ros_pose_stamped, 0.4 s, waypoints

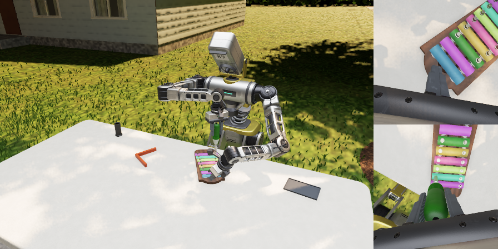R 292 35 169, 0 -1 -100, 81 -59 0, 36. L 483 114 29, -12 -52 -84, -97 23 0, 0. Base. Camera 1456 612 835, -75 -50 -43, -54 84 -2
right_pose: {position: {x: 0.2917, y: 0.0346, z: 0.1689}, orientation: {x: 0.893, y: 0.451, z: -0.003, w: 0.002}}
right_gripper: {position: 0.0361}
left_pose: {position: {x: 0.4835, y: 0.1144, z: 0.0295}, orientation: {x: 0.595, y: -0.754, z: 0.174, w: 0.218}}
left_gripper: {position: 0.0000}
base: {forward: 0.0000, left: 0.0000, turn_left: 0.000}

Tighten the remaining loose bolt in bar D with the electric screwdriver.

right_pose: {position: {x: 0.2917, y: 0.0345, z: 0.1675}, orientation: {x: 0.892, y: 0.451, z: -0.004, w: 0.002}}
right_gripper: {position: 0.0261}
left_pose: {position: {x: 0.4831, y: 0.1147, z: 0.0255}, orientation: {x: 0.596, y: -0.754, z: 0.171, w: 0.217}}
